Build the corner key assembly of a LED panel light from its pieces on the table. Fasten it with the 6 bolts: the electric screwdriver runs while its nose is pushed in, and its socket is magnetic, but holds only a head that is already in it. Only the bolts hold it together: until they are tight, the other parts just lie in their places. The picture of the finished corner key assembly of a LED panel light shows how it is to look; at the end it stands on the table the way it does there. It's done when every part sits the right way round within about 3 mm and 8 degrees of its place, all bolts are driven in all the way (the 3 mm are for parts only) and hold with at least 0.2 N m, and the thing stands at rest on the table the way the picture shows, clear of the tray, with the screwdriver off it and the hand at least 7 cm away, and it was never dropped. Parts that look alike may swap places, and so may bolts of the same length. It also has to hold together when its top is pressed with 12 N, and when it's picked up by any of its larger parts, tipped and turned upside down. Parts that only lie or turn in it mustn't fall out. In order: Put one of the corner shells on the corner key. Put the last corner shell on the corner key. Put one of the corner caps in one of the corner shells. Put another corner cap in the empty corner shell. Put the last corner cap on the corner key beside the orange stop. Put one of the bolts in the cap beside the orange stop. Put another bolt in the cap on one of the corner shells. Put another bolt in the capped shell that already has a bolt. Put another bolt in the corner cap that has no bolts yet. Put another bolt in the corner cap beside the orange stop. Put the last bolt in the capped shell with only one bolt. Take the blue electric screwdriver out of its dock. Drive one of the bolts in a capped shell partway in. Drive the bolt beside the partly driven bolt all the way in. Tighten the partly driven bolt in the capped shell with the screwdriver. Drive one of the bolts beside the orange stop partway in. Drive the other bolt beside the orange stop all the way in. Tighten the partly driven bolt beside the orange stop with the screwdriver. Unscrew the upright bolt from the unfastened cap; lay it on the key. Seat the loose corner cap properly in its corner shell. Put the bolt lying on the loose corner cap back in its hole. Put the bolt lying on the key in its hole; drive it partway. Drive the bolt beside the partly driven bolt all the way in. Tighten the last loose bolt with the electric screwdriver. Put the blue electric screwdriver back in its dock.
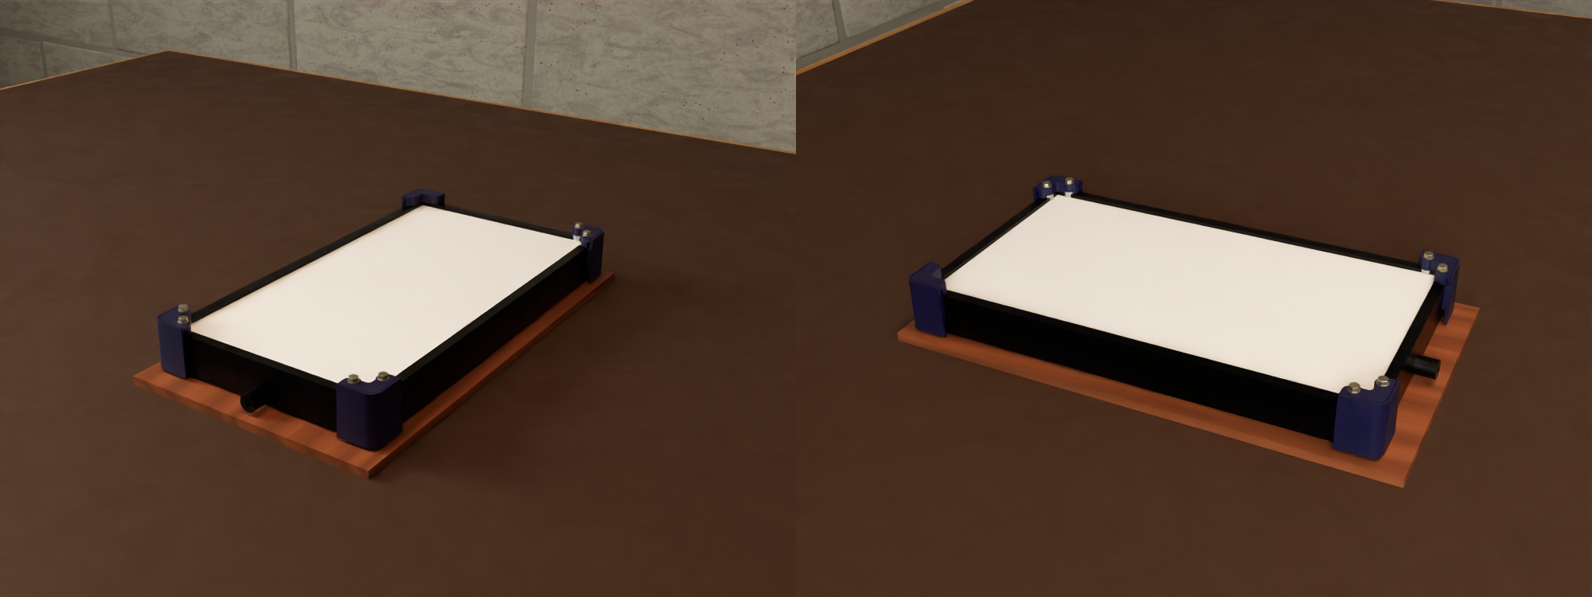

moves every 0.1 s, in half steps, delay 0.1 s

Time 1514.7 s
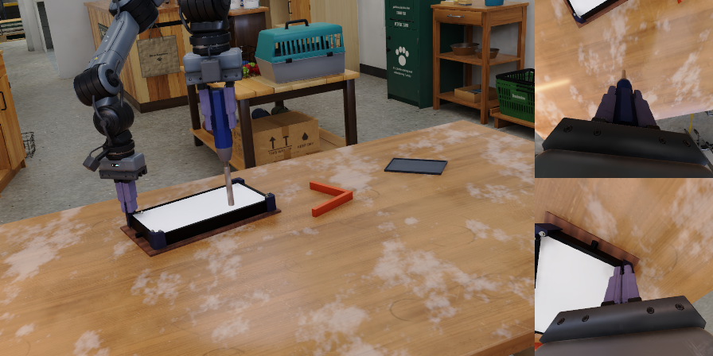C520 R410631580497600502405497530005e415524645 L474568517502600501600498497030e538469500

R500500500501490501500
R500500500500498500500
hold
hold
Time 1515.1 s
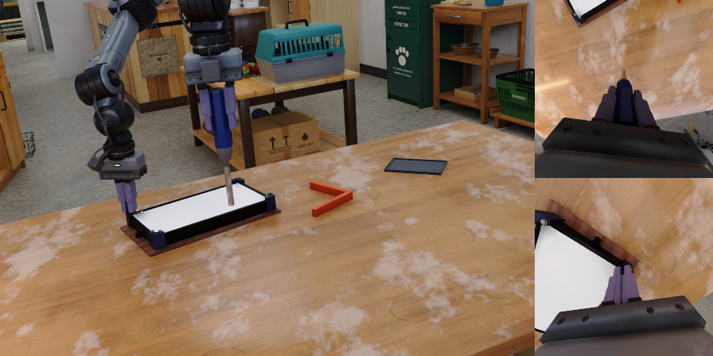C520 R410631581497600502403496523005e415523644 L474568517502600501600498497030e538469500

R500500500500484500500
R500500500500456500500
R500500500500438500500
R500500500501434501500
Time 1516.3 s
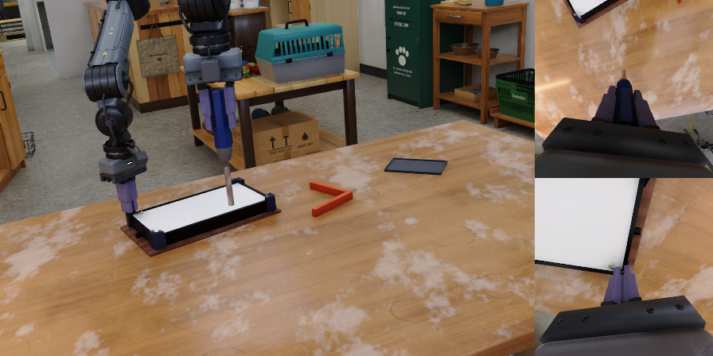C520 R409631582495600498449496414005e414514639 L474568517502600501600498497030e538469500

R500500500500448500500
R500500500500476500500
hold
hold
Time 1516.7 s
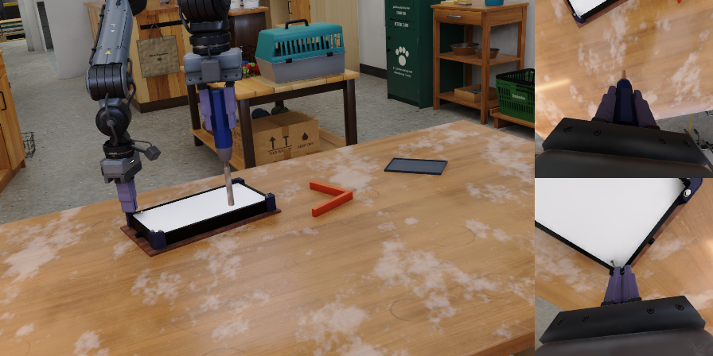C520 R408631582496600497477496403005e413512638 L474568517502600501600498497030e538469500

hold
R500500500500500500515
R500500500500500500507
hold
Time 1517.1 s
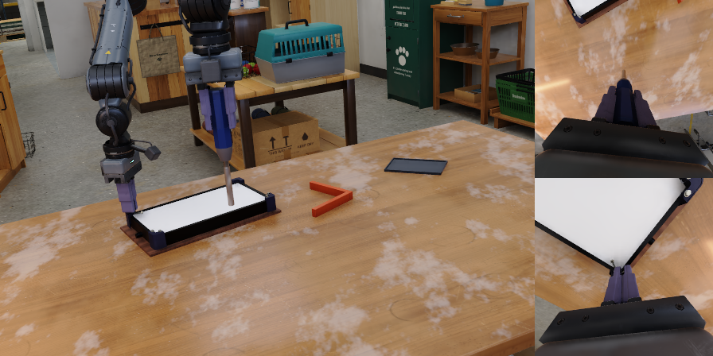C520 R408631582496600497477496403005e413512638 L474568517502600501600498497030e538469500

hold
hold
hold
hold
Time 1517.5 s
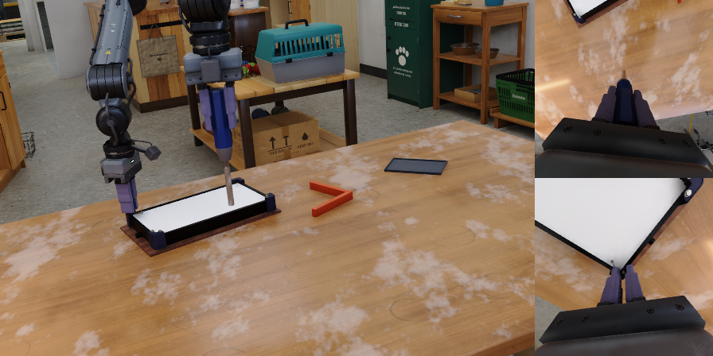C520 R408631582496600497477496403012e413512638 L474568517502600501600498497030e538469500

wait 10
R500500500500514500500
R500500500500538500500
R499500499500554500500
R500500500499560499500
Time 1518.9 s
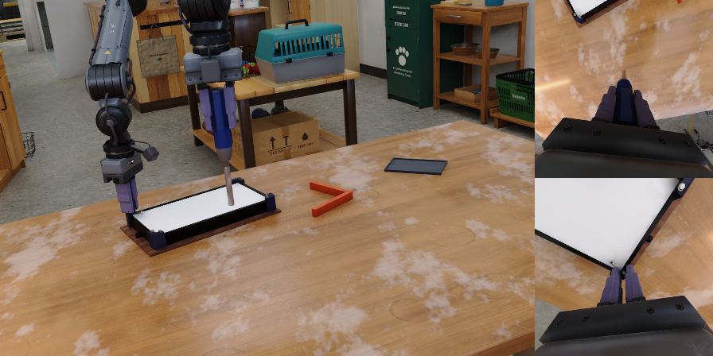C520 R409631582496600497459496409012e414514639 L474568517502600501600498497030e538469500

R499500499499562499500
R499500501500560500500
R500500500500560500500
R501500499500560500500
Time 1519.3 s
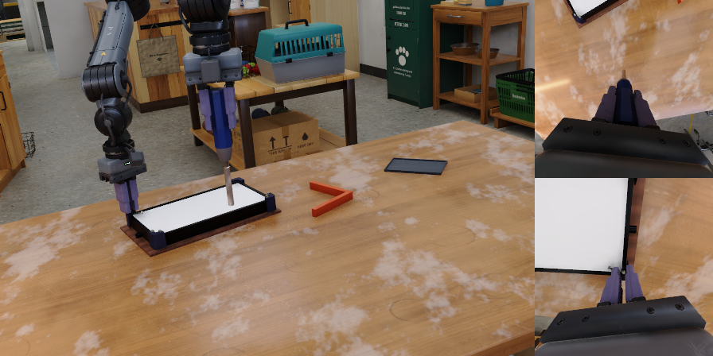C520 R409631582495600499422495437012e414517641 L474568517502600501600498497030e538469500

R500500500500560500500
R499500499500560500500
R499500501500560500500
R500500500499560499500
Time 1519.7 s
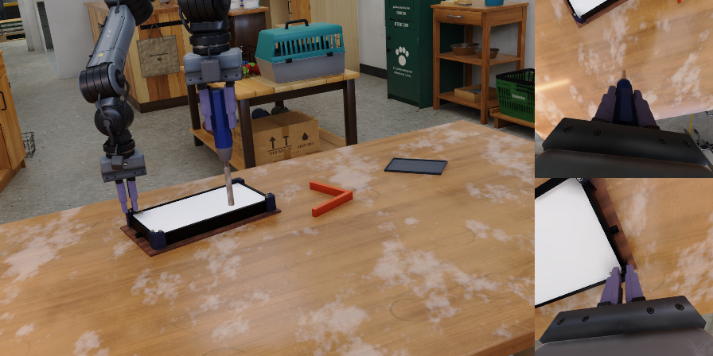C520 R410631581495600501402496479012e414521643 L474568517502600501600498497030e538469500

R500500500499560499500
R500500497500560500500
R500500497500560500500
R501500499500558500500
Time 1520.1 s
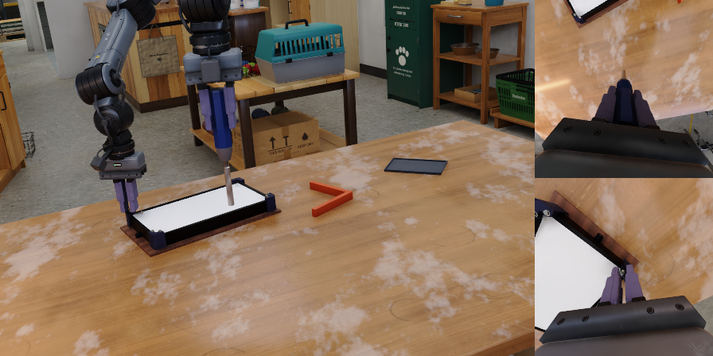C520 R410631580497600502403496525012e415524645 L474568517502600501600498497030e538469500

R500500500500558500500
R499500499500560500500
R499500499500560500500
R500500500500560500500
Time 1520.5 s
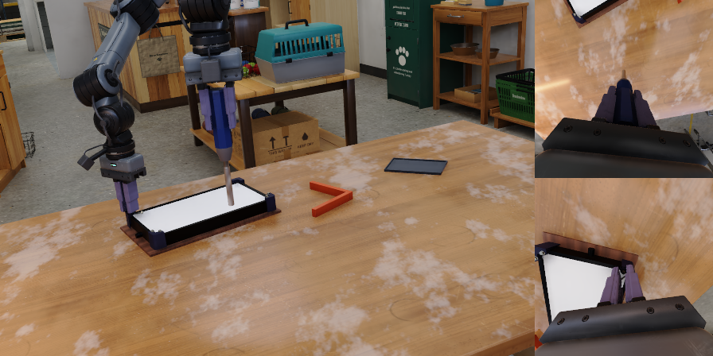C520 R410631580498600503425496566012e417526646 L474568517502600501600498497030e538469500

R501502501500560500500
R500500500499560499500
R500500500499560499500
R500500500500560500500
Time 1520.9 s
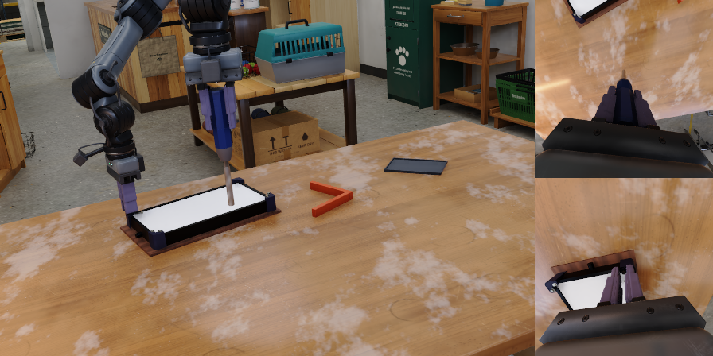C520 R410631579500600503462497593012e418529647 L474568517502600501600498497030e538469500

R500500500500560500500
R501500499500560500500
R499500499500560500500
R500500500500546500500
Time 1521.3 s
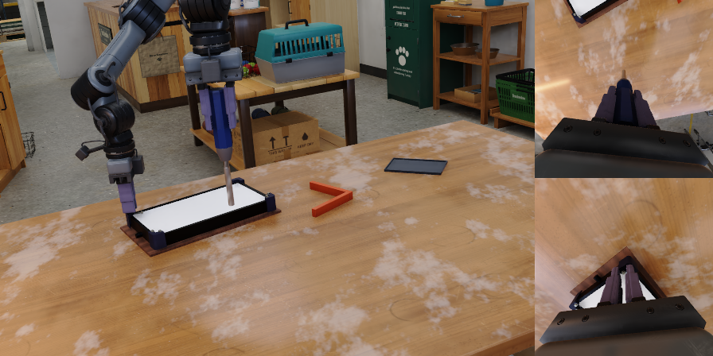C520 R409631579501600502508498600012e420532648 L474568517502600501600498497030e538469500

R500500500500522500500
hold
R499500499
hold
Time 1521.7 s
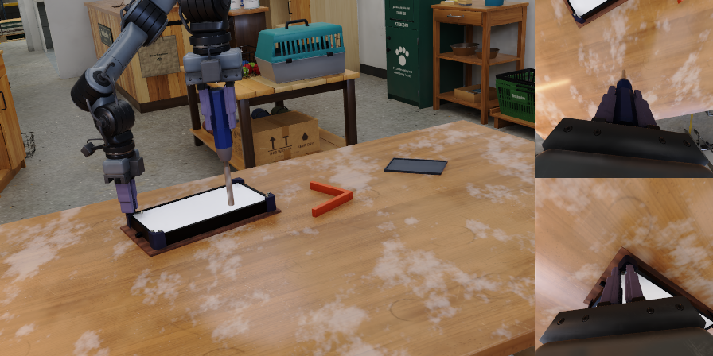C520 R409631579502600502523498597012e420532649 L474568517502600501600498497030e538469500

hold
R500500500
hold
hold
hold
hold
R500500500500500500497
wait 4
R500500500500500500497
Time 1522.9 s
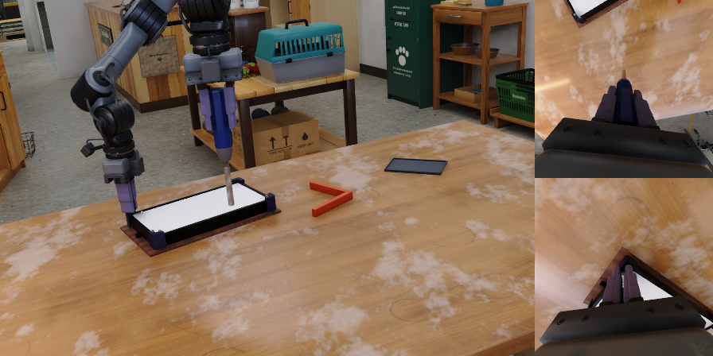C520 R409631579502600502523498597008e420532649 L474568517502600501600498497030e538469500

hold
R500500500
hold
hold
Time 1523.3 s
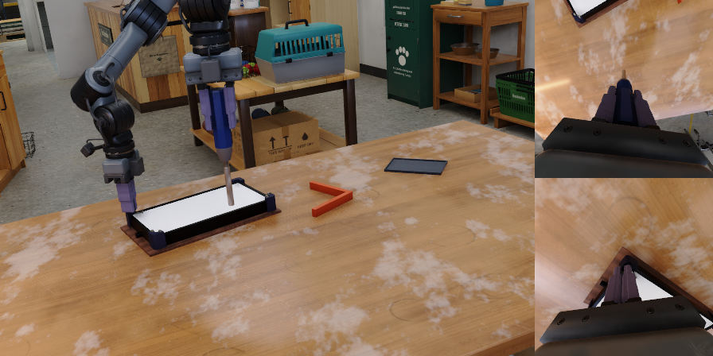C520 R409631579502600502523498597005e420532649 L474568517502600501600498497030e538469500

R500500500500500500507
hold
hold
hold
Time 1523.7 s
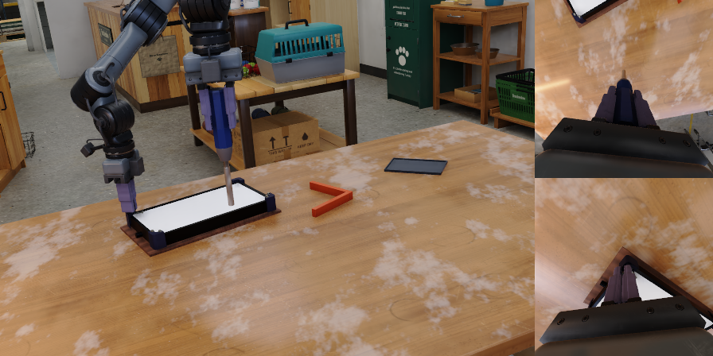C520 R409631579502600502523498597005e420532649 L474568517502600501600498497030e538469500

hold
hold
hold
hold
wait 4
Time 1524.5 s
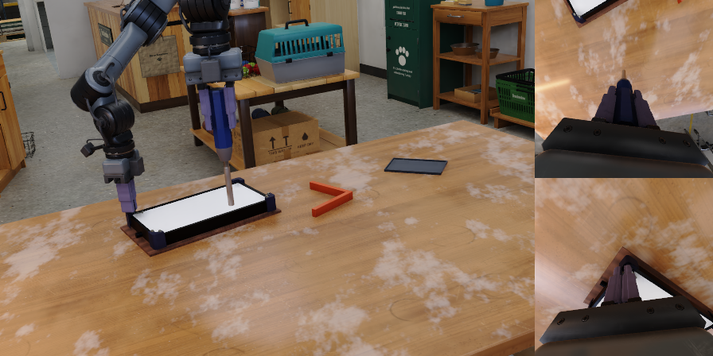C520 R409631579502600502523498597005e420532649 L474568517502600501600498497030e538469500

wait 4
R500500500500482500500
R500500500500450500500
R499500499500428500500
R499500499501422501500
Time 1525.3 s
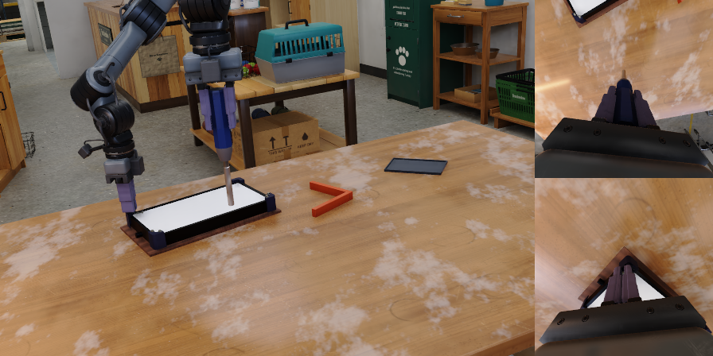C520 R409631579501600502498498600005e419530648 L474568517502600501600498497030e538469500

R499500499500422503500
R499500499499424501500
R500500500500424500500
R499500499501422501500
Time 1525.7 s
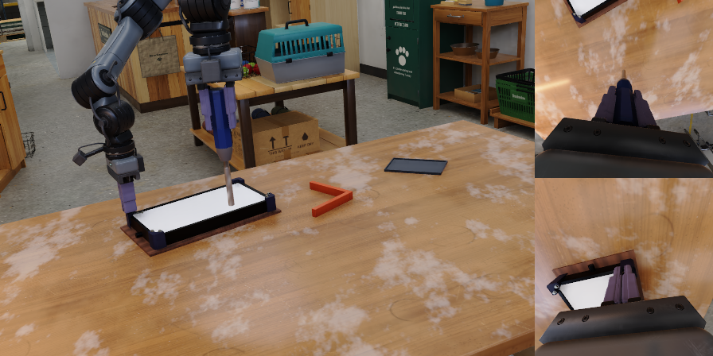C520 R410631579499600503442497582005e417527646 L474568517502600501600498497030e538469500

R501500499501422501500
R501500499500422500500
R500498500500422500500
R500498500499424501500
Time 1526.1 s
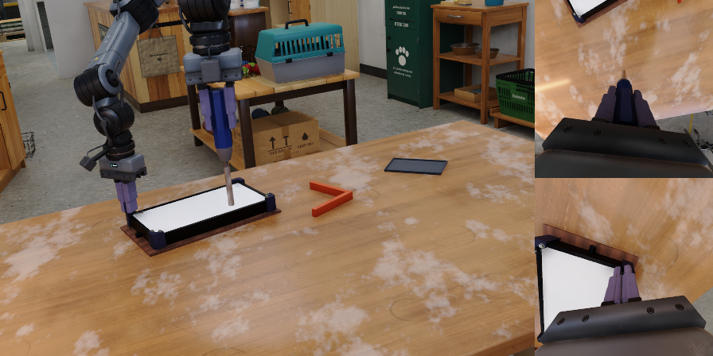C520 R410631580497600503406496534005e415523644 L474568517502600501600498497030e538469500

R499500499500424500500
R500500497500422500500
R501498499501422501500
R500498500500422500500
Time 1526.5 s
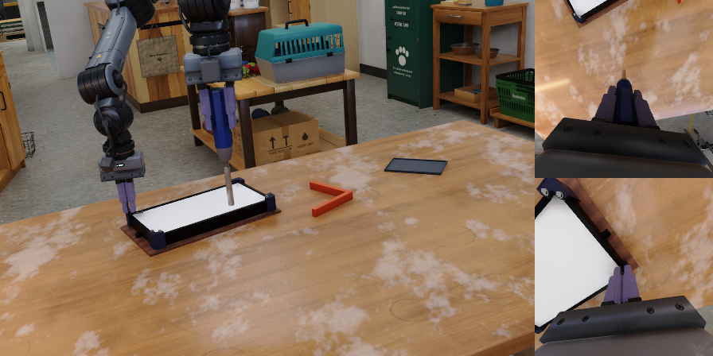C520 R410631581496600501402496483005e415520642 L474568517502600501600498497030e538469500

R499498499500422500500
R499500499500424500500
R500500500500424503500
R500500500500422503500
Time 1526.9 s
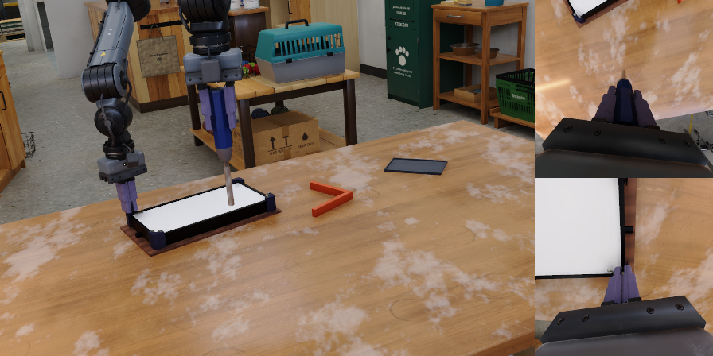C520 R409631582496600499428496431005e414516640 L474568517502600501600498497030e538469500

R500500500501422501500
R500500500500440500500
R499500499500472500500
hold
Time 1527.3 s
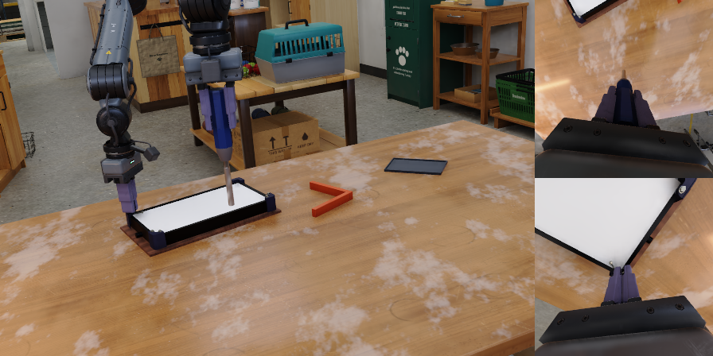C520 R408631582496600496477496403005e413512637 L474568517502600501600498497030e538469500

hold
hold
R499500499500500500515
R499500499500500500507
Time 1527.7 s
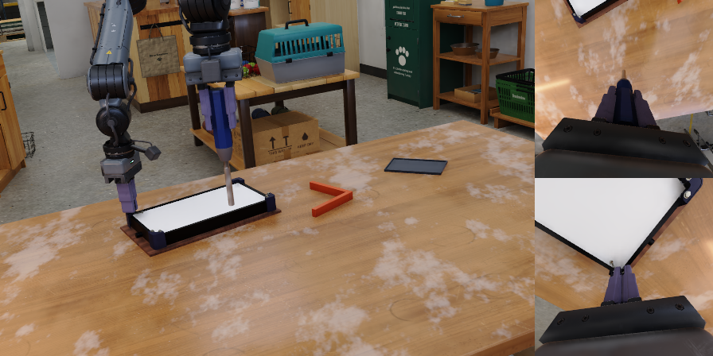C520 R408631582496600497477496403005e414512637 L474568517502600501600498497030e538469500

hold
hold
R500500500500500500497
hold
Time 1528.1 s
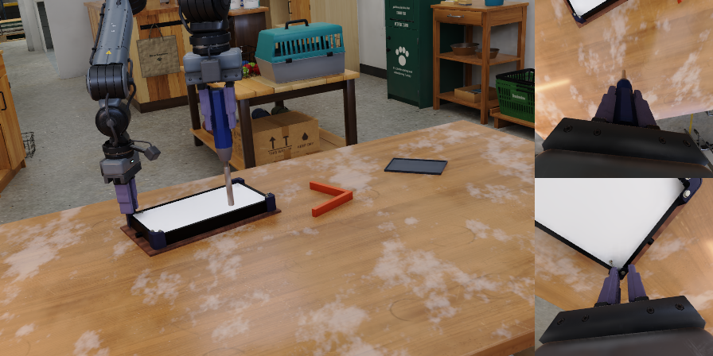C520 R408631582496600497477496403012e414512637 L474568517502600501600498497030e538469500

hold
hold
R500500500500500500496
hold
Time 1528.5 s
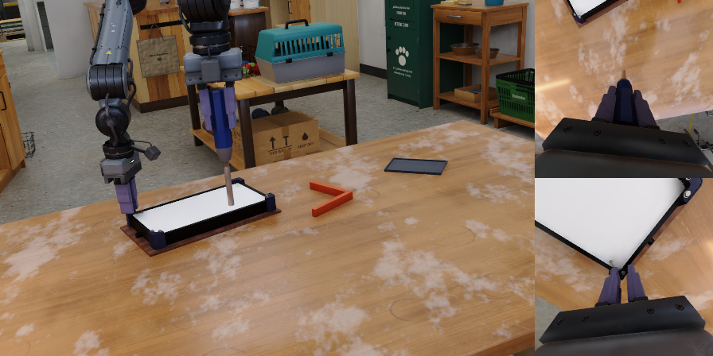C520 R408631582496600497477496403016e414512637 L474568517502600501600498497030e538469500

hold
R500500500500500500507
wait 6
R501500499500500500503
hold
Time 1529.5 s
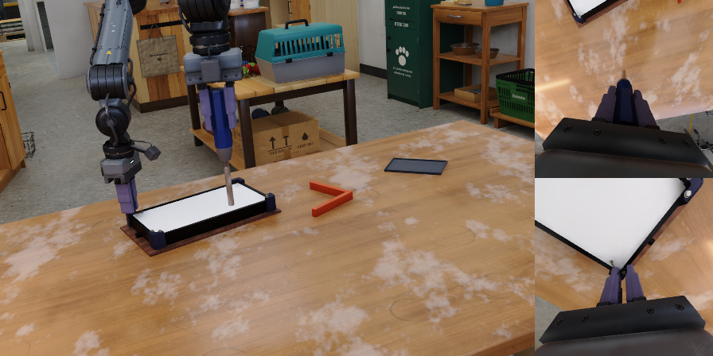C520 R408631582496600497477496403013e414512637 L474568517502600501600498497030e538469500

hold
hold
R499498499500500500503
R499498499500500500497
